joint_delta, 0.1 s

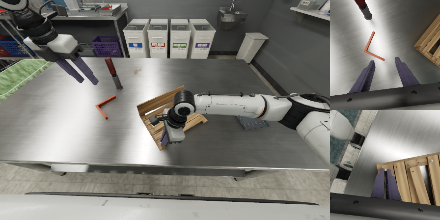R joints 74 23 -92 109 78 -73 -19, 356 16 33, -6 25 -97, 97 25 1, 6. L joints 99 59 -81 95 91 -96 26, 514 329 255, 20 -4 -98, -17 -98 1, 56. Torso joints 322. Base. Head 2 51. Camera 146 2 526, 63 2 -78, 3 -100 0

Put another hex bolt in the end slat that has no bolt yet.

R500500500500500500500515 B500500500 E500500
